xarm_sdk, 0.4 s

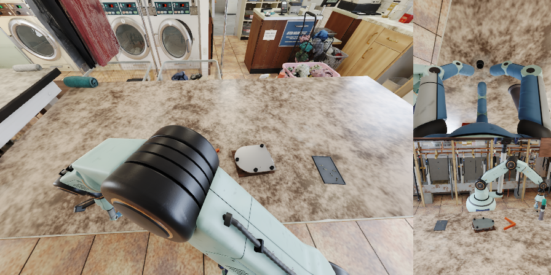R 210 527 41, -1 -1 -100, 100 -1 -1, 32, tips 0 -24 133, 21 11 133, -21 12 133. Base. Camera 57 207 639, 62 -3 -78, -4 -100 0
arm.set_servo_cartesian([210.3, 527.2, 40.7, -179.5, 0.5, 89.5])
arm.set_gripper_position(191)
arm.move_thumb(0.0, -24.0, 132.9)
arm.move_index(21.1, 11.5, 132.7)
arm.move_middle(-20.8, 11.9, 132.7)
base.move(0.0, 0.0, 0.0)

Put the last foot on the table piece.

arm.set_servo_cartesian([205.8, 524.5, 13.5, -179.5, 0.5, 89.5])
arm.move_thumb(0.0, -24.1, 132.9)
arm.move_index(21.3, 11.5, 132.8)
arm.move_middle(-20.2, 11.3, 132.3)
base.move(0.0, -0.2, 0.0)
